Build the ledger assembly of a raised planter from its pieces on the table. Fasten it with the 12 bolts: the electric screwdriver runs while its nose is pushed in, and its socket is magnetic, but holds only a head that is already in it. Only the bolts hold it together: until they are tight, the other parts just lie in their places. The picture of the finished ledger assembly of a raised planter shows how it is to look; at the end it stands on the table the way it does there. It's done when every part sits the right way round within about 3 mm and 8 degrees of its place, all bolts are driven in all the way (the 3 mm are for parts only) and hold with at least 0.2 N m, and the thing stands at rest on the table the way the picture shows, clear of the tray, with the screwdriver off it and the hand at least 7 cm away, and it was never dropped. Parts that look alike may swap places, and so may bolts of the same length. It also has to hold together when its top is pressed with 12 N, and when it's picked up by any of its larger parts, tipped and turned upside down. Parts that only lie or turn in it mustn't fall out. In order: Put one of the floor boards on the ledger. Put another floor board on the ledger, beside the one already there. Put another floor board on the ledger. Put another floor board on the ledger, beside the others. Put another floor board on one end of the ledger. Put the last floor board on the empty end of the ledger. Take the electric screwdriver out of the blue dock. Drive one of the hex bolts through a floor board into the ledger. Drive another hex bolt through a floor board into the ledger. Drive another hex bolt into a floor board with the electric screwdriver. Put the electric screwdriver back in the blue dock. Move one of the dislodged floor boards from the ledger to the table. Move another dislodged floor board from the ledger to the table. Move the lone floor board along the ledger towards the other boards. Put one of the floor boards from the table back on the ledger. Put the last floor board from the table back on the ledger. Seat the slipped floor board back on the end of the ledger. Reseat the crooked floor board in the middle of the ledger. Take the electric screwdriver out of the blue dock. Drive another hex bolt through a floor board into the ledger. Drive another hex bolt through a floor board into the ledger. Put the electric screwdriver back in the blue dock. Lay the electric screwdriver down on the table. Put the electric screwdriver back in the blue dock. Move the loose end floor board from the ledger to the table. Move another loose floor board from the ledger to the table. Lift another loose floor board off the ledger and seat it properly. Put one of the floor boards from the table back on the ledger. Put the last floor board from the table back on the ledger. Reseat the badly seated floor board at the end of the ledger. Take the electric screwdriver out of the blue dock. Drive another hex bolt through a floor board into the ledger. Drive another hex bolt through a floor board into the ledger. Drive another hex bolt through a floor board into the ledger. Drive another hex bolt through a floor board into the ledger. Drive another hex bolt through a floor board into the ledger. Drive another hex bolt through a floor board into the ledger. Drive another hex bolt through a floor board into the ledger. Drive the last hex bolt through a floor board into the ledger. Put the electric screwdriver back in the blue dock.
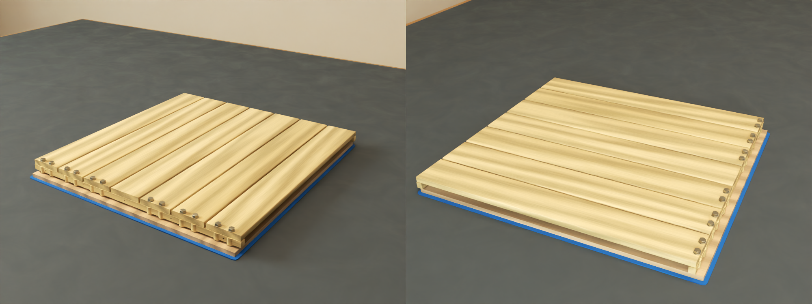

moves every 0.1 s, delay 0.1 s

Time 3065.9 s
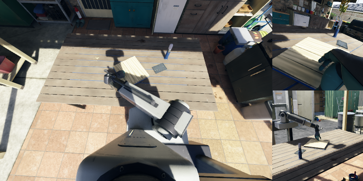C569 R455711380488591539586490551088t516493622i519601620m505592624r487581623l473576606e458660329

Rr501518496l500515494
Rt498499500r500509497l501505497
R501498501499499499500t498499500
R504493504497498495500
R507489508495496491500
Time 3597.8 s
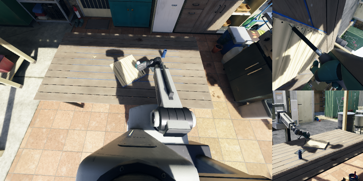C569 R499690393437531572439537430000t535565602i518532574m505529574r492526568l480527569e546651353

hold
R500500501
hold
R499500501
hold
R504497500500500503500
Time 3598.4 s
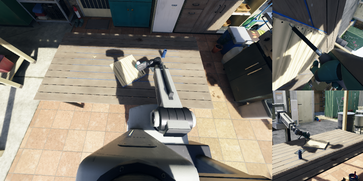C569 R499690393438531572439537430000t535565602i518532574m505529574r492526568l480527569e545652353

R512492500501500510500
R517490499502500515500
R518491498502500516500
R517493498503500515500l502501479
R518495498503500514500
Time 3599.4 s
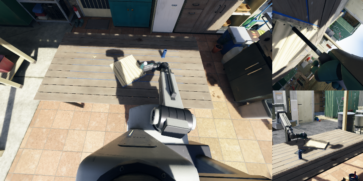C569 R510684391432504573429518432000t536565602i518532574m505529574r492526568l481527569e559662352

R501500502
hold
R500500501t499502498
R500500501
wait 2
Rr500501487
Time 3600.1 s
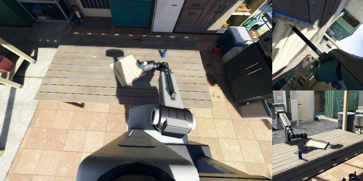C569 R510684392432504573429518432000t536565602i518532574m505529574r492526568l481527569e559662352

hold
Rl501500479
hold
hold
hold
hold
Rl502501479
Rt498502499
hold
hold
Rr499501488
hold
hold
hold
hold
hold
hold
hold
hold
Rt499501500
hold
hold
hold
Rt499502499
hold
Rr500501487
hold
hold
hold
hold
hold
hold
Rt499502498
hold
hold
Rt499502499
hold
hold
Rl501500479
hold
hold
Rr500501488
Rt499502500
Rl502501479
hold
R500500501
hold
R500500501
Rt499503498
R500499501
hold
R500500501
hold
Rt498502498
hold
hold
hold
hold
Rt499502500r499501488
hold
hold
hold
hold
hold
hold
hold
hold
Rt499502498
Rr500501488
hold
hold
hold
hold
hold
hold
Rt499502500
hold
hold
hold
hold
hold
hold
Rt498502498
hold
hold
Rt499502499
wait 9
R501501501
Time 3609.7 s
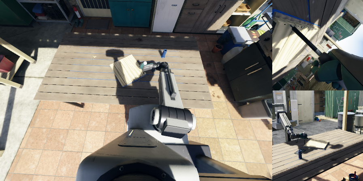C569 R509685392432504573429518432000t535565602i518532574m505529574r492526568l481527569e559662352

R501502501
R500502501
hold
hold
hold
hold
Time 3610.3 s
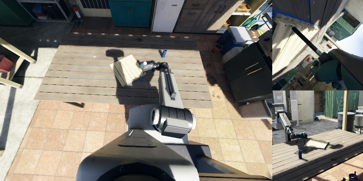C569 R509685392431505573429518432000t535565602i518532574m505529574r492526568l480527569e559663353

hold
hold
hold
hold
hold
hold
hold
hold
hold
Rt499503499
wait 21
Rt498502498
hold
hold
hold
Rt499502499
Rl501500479
hold
hold
hold
Rl502501479
hold
hold
hold
Rt499502500
hold
hold
R501499501
R501498501
Rt499502498
hold
hold
hold
Rt499502499
R501501501
hold
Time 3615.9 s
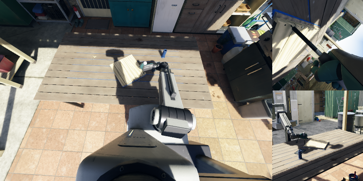C569 R509685392432505573429518432000t535565601i518532574m505529574r492526568l481527569e559663353

R500501500
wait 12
Rl502501479
hold
hold
hold
hold
hold
hold
hold
hold
Rr500501487
hold
hold
hold
hold
hold
hold
hold
hold
hold
hold
hold
Rl501500479
hold
hold
hold
Rl502501479
hold
hold
Rt498503499
hold
hold
Rr500501488
hold
hold
Rt499502499
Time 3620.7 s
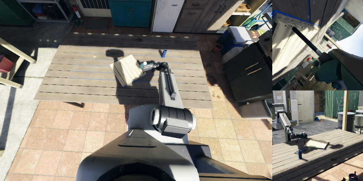C569 R509685392431505573429518432000t535565602i518532574m505529574r492526568l481527569e559663353

hold
R501499501
R501498501
R501497501
R501497501
hold
R500499500
hold
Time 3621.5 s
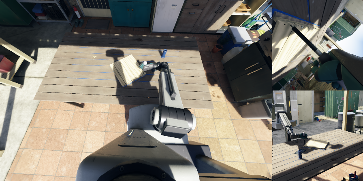C569 R509684392432504573429518432000t535565602i518532574m505529574r492526568l481527569e559662353

hold
hold
hold
hold
hold
Rr499501488
hold
Rl502501479
hold
hold
hold
hold
hold
hold
Rr500501488
Rt499502498
hold
hold
Rt499502499
hold
hold
hold
hold
Rl501500479
hold
hold
Rt499502500
hold
Rl502501479
Rt499502499
hold
hold
Rt499502498
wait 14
R501500500
hold
R501500500
hold
Rt498502500
R501500501
hold
hold
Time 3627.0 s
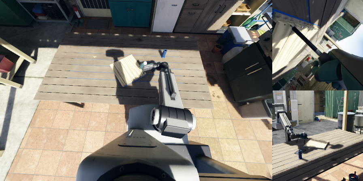C569 R509685392432504573429518432000t535565602i518532574m505529574r492526568l481527569e559662352

hold
hold
Rt499503498
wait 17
Rt499503498
hold
hold
hold
hold
hold
Rt499502498
hold
hold
hold
hold
hold
Rt499502500
hold
hold
Rt498502499
hold
hold
hold
hold
hold
hold
R501500500
R501499499
hold
hold
R501501501
R501502501
R501502501
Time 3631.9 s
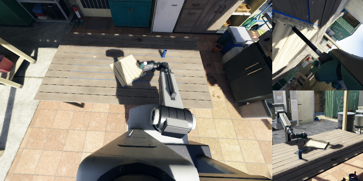C569 R510685392431504573429518432000t535565602i518532574m505529574r492526568l481527569e559663352

R501502501
R500502500t499502499
hold
hold
R500501501
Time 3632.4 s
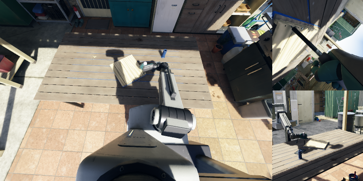C569 R509685392432505573429518432000t535565602i518532574m505529574r492526568l480527569e559663352

hold
hold
hold
hold
hold
hold
hold
hold
hold
hold
Rl501500480
hold
hold
hold
Rl502501479
Rr501502487
hold
hold
Rl502501479
Rr500501487
hold
Rr499501487
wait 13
Rt499502498
hold
hold
hold
hold
Rt499501500r500501488
hold
hold
hold
Rl501500480
hold
hold
R501500501
R501499501
R501498501l502501479
hold
hold
Rl502501479
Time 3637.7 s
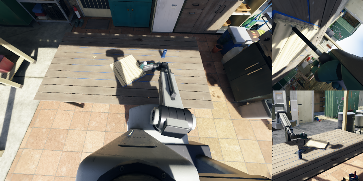C569 R510685392432504573429518432000t535565602i518532574m505529574r492526568l481527569e559663352

R501500501
Rt499502500
R500500501
hold
hold
hold
Rt499503498
hold
hold
hold
hold
hold
hold
hold
hold
Rt499503498
hold
Rl501500480
hold
hold
hold
hold
Rt499502498
hold
Rl502501479
hold
hold
Rt499502500
hold
hold
Rt498502499
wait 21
Rt499501499
R501500500
R501501500
R500501501t499502499
hold
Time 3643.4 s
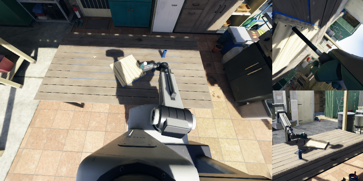C569 R510685392432504573429518432000t535565602i518532574m505529574r492526568l481527569e559663352

hold
Rr499501488
hold
hold
hold
hold
Rl501500480
hold
hold
hold
hold
hold
Rr500501488l502501479
hold
hold
hold
hold
hold
Rt499503499
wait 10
Rl502501479
hold
Rt499502498
hold
hold
Rt499502499
hold
hold
hold
hold
hold
hold
hold
hold
Rl501500480
hold
hold
hold
hold
R500500501
R500501501
R500502501l502501479
R500503501
R500503501
R500503501r500502488
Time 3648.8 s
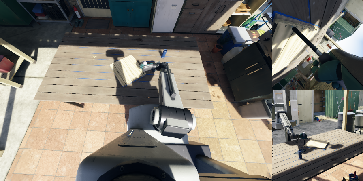C569 R509686392432505573429518432000t535565601i518532574m505529574r492526568l480527569e559663353

R500503501
R500503502
hold
hold
hold
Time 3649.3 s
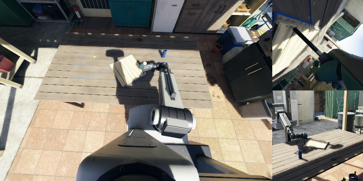C569 R509686393432506573429518432000t535565601i518532574m505529574r492526568l480527569e559663353

hold
hold
R501503501
hold
hold
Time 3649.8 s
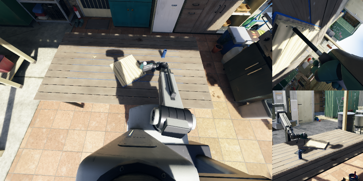C569 R509687393432506573429518432000t535565601i518532574m505529574r492526568l480527569e559663353

Rr500501487
hold
Rt498502499
hold
hold
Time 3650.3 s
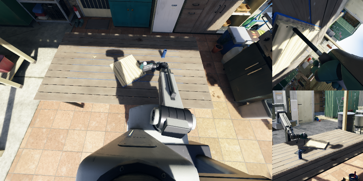C569 R509687393432506573429518432000t535565601i518532574m505529574r492526568l480527569e559663353

R501503501
hold
hold
hold
hold
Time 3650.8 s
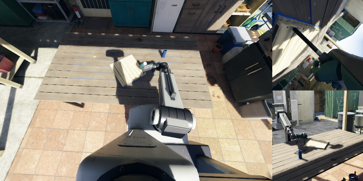C569 R509687393432506573429518432000t535565601i518532574m505529574r492526568l480527569e559664353

hold
Rt499503499
hold
R500503501l501500480
Rr500501488
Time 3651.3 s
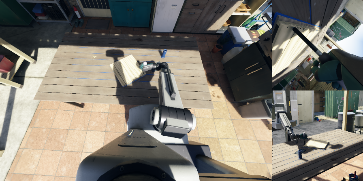C569 R509687393432506573429518432000t535565602i518532574m505529574r492526568l480527569e559664353

hold
hold
hold
R501503501t499502498l502501479
hold
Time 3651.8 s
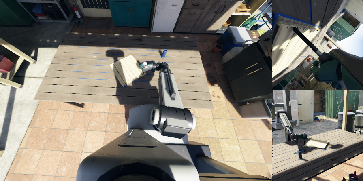C569 R509687393432506573429518432000t535565602i518532574m505529574r492526568l480527569e559664353

R500503501
Rl502501479
R500503502t499502499
hold
hold
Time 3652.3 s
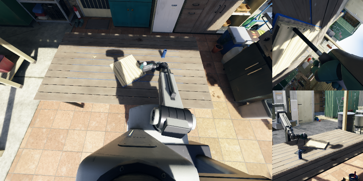C569 R509687393432506573429518432000t535566601i518532574m505529574r492526568l480527569e559664354

hold
hold
hold
hold
hold
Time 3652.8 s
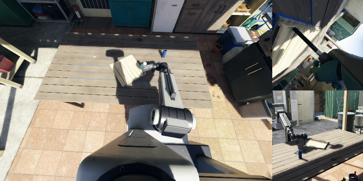C569 R509688393432506573429518432000t535565601i518532574m505529574r492526568l480527569e559664354

R501503501
hold
R501503501
hold
Rr500501487
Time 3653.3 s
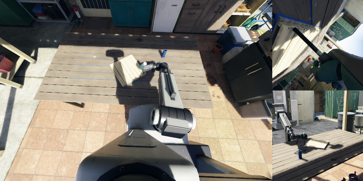C569 R509688393432506573429518432000t535566601i518532574m505529574r492526569l480527569e559665353

hold
hold
hold
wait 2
R501502501
R501500500
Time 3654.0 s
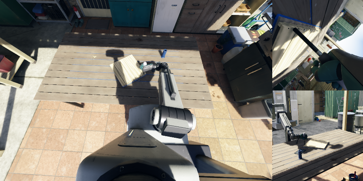C569 R509688393432506573429518432000t535566601i518532574m505529574r492526568l480527569e559664353

R501499500
R501498500
R501497500l502500479
R501495501
R501494501r499501487
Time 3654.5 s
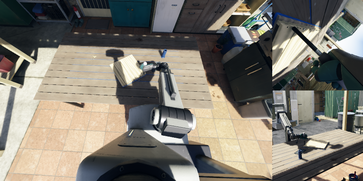C569 R510686392432505573429518432000t535566601i518532574m505529574r492526568l481527569e559663353

R501494500
R500496500
R500498501
hold
hold
Rt499503499
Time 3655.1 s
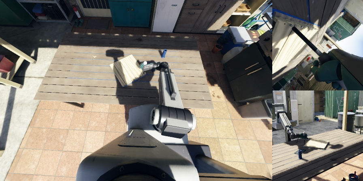C569 R509684392432504573429518432000t535566601i518532574m505529574r491526568l480527569e559662353

Rr500501487
hold
Rl502500478
hold
hold
Rt499502499
hold
hold
hold
hold
hold
hold
hold
hold
hold
Rt498502499
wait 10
Rt499502498
Rr499501486
hold
hold
hold
hold
Rt499502500r500501487
hold
hold
Rt499502499
hold
hold
hold
hold
R499499499501498497500
R495498495504495493500
R491498492506492490500t499502498
R489500490507490488500
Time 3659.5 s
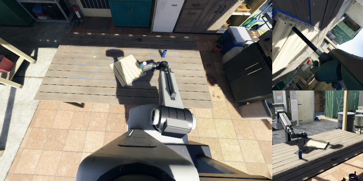C569 R507684390427506568436528429000t535565602i518532574m505529574r492526568l480527569e557659353

R490502489508489487500
R492502488508489487500
R494503489507488488500
R495504489507488488500
R497505488507487488500
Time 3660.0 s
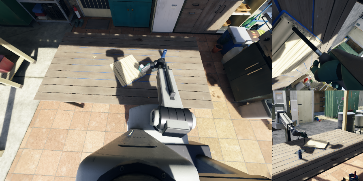C569 R502686383417515553461552424000t535566601i518532574m505529574r492526568l480527569e552652353

R498506487507487489500
R499507487507487489500t499502500
R501507487507486489500
R504507488506486490500
R505508489506486490500
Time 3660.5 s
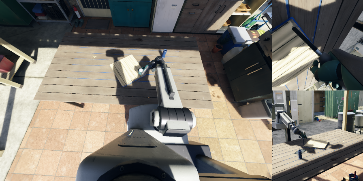C569 R502690375409525534491567426000t536565602i518532574m505529574r492526568l480527569e547648353

R506508489506485490500
R508508489505485490500
R510508489505485490500
R511509489505485490500t498502498
R512509489505484491500
